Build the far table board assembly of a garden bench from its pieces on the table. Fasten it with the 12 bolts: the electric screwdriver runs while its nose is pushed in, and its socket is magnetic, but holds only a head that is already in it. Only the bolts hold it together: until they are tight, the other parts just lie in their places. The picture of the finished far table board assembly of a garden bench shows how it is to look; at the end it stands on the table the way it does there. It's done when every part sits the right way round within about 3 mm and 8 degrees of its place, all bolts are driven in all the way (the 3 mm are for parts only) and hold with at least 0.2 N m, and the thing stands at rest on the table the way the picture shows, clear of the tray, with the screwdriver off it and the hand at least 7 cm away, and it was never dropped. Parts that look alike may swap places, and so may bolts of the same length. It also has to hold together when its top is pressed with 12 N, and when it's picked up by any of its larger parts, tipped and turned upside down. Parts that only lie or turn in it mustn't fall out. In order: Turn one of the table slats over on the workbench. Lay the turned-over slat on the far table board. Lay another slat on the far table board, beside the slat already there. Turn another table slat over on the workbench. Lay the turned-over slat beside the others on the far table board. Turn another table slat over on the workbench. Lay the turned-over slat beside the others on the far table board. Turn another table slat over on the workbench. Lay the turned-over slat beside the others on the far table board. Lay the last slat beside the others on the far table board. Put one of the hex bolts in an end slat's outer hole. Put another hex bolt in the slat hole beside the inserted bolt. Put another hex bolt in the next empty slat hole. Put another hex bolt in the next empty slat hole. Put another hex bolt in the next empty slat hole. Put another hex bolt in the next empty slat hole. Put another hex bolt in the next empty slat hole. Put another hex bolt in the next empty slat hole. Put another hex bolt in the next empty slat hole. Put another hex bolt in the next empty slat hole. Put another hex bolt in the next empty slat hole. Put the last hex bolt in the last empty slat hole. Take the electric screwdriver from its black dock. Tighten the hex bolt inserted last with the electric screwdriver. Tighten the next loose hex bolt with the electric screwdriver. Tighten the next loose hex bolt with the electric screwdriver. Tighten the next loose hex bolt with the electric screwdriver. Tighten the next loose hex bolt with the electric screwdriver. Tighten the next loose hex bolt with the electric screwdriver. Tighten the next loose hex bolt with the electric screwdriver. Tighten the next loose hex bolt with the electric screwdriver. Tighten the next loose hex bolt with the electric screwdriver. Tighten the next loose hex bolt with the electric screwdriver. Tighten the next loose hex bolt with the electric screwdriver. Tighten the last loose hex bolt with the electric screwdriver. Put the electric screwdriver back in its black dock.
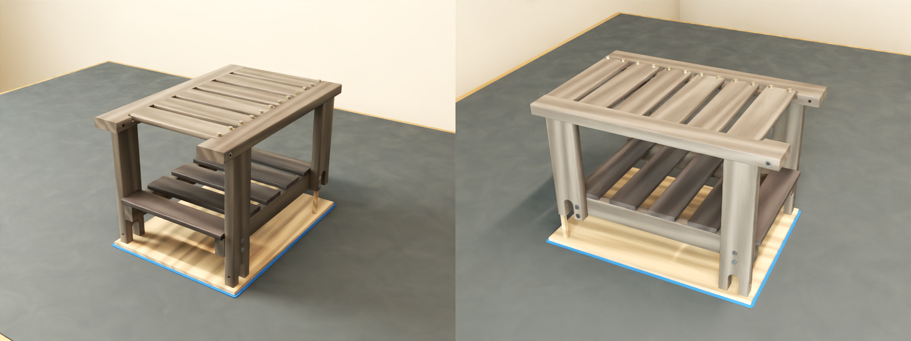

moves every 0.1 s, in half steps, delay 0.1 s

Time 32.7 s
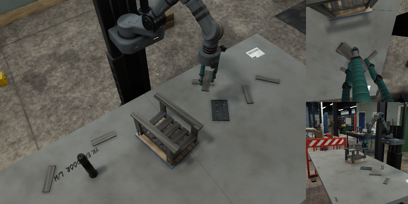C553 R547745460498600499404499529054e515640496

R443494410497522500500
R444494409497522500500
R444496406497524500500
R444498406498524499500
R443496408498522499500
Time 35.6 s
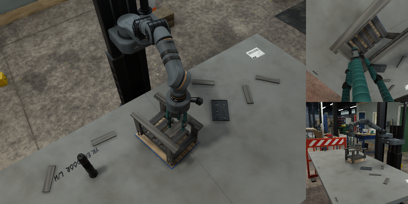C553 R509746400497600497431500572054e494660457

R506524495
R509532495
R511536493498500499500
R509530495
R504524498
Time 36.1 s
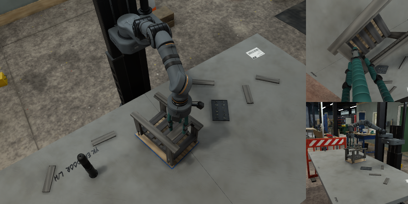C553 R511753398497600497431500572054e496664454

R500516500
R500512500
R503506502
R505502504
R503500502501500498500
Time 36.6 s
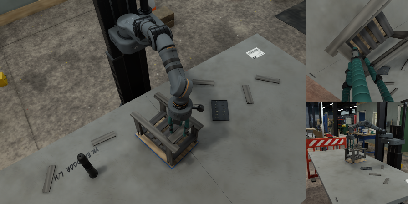C553 R512756399497600497431500572054e496665454

R499502502502500497500
R498504499504500495500
R498506499504500495500
hold
R501504498
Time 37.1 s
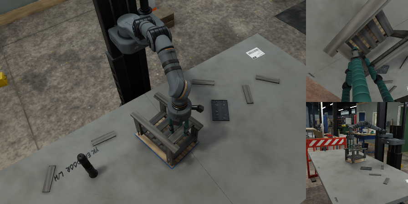C553 R512757399500600499431501572054e495666453

R501504498
hold
R500502497
hold
hold
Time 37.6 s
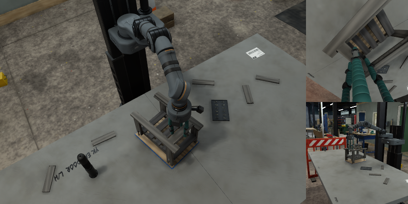C553 R512758398500600499431501572054e495667452

hold
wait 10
R498500499502500501514
R498500499502500501510
hold
hold
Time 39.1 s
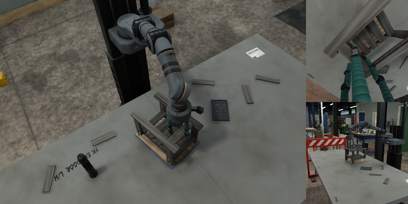C553 R512758398500600500431500572064e495668452

hold
hold
hold
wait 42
R503496502
R505490506
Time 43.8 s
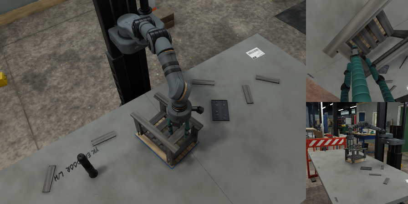C553 R512758398500600500431500572064e495668452

R508478516500504500500
R511470529500508500508
R521466554500512500500
R530470579500516500500
R536478594500518500500
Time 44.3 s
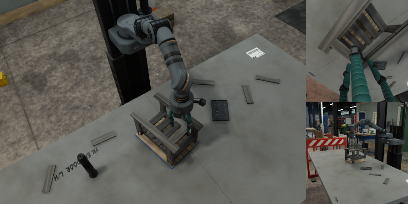C553 R517751409501600499437501578072e498656462

R537486599502520501500
R537492599502522501500
R540496599502522501500
R539498601502520501500
R539498601502520501500
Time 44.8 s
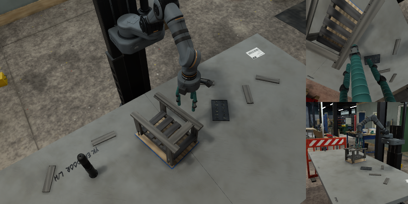C553 R527749436501600499454501589072e506644483

R538500598502522501500
R538504598502522501500
R537510599502520501500
R537518599503520500500
R534528597503520500500
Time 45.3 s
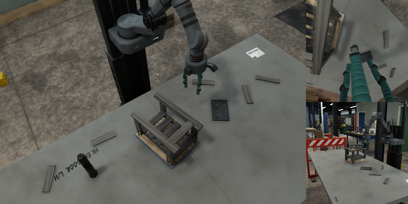C553 R537751463501600499472501596072e512639501

R532534593502520501500
R534540590502518501500
R534546587500518500500
R532554583500518500500
R530560582500518500500
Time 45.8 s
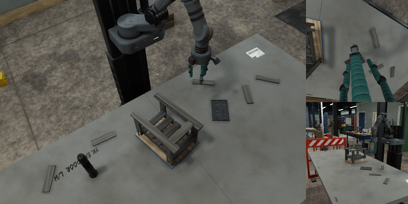C553 R546763487500600500490500600072e522641512

R530562579500516500500
R531564577500516500500e546540538
R530564576501516498500
R529564573501516498500
R526566571500516500500
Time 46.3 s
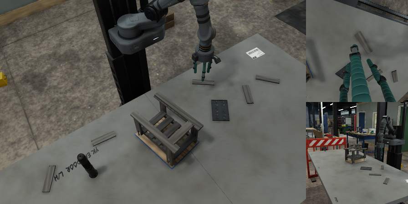C553 R554780508500600500506500600072e535652522

R522564563500514500500
R517552546
R512538527500504497500
R504520511
hold
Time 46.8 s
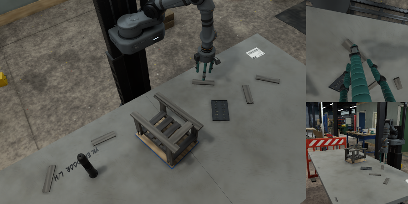C553 R558793518500600500513500599072e543662527

R500498500500500500500
hold
hold
hold
hold
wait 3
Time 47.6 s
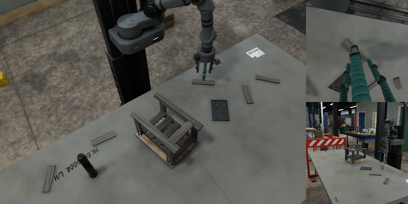C553 R558792518500600500513500599072e543662527

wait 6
R500514500
R503534500500502500500
R506548499
R504554501500502500500
R503548500e507546498
